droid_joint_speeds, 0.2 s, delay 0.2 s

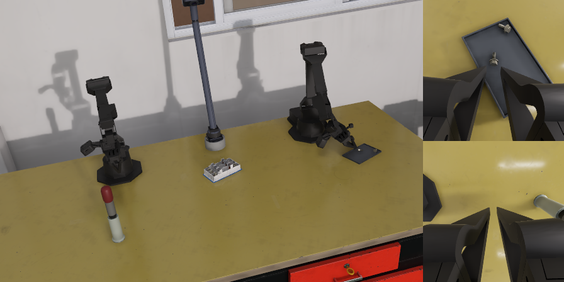R joints 3 -12 110 0 82 91, 353 -454 189, 0 0 -100, 100 4 0, 9. L joints 8 -4 146 -53 51 -52, 303 564 36, 11 61 -78, 99 -17 1, 19. Camera 1875 -343 1095, -86 15 -49, 23 97 -10

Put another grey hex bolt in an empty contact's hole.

[0.00, 0.00, 0.00, 0.00, 0.00, 0.00, 0.86, -0.08, 0.12, 0.02, -0.15, -0.11, 0.12, 0.72]
